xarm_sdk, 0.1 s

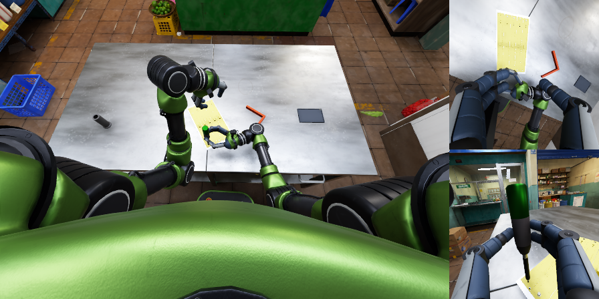R 424 101 896, 16 98 8, 99 -16 -1, 23, tips 0 -24 145, 12 16 146, -12 16 146. L 475 75 1097, 30 -7 -95, 47 -85 21, 49, tips 0 34 146, 12 -32 146, -12 -33 147. Base. Camera 89 3 1577, 36 2 -93, 6 -100 0
right.set_servo_cartesian([423.6, 101.2, 896.1, -7.0, -85.6, -92.5])
right.set_gripper_position(155)
right.move_thumb(0.0, -23.9, 144.8)
right.move_index(11.5, 16.1, 146.1)
right.move_middle(-11.5, 16.4, 146.0)
left.set_servo_cartesian([475.0, 74.7, 1096.9, 167.3, -12.9, 31.9])
left.set_gripper_position(331)
left.move_thumb(0.0, 33.9, 145.6)
left.move_index(11.5, -32.1, 146.1)
left.move_middle(-11.5, -32.7, 146.7)
base.move(0.0, 0.0, 0.0)

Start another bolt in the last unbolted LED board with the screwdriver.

right.set_servo_cartesian([423.6, 100.8, 894.7, -6.7, -85.6, -92.8])
right.set_gripper_position(55)
right.move_thumb(0.0, -3.6, 137.7)
right.move_index(11.5, -1.9, 139.2)
right.move_middle(-11.5, 0.7, 139.6)
left.set_gripper_position(330)
left.move_thumb(0.0, 33.2, 145.0)
left.move_index(11.5, -32.5, 145.9)
left.move_middle(-11.5, -32.6, 146.8)
base.move(0.1, 0.0, 0.0)
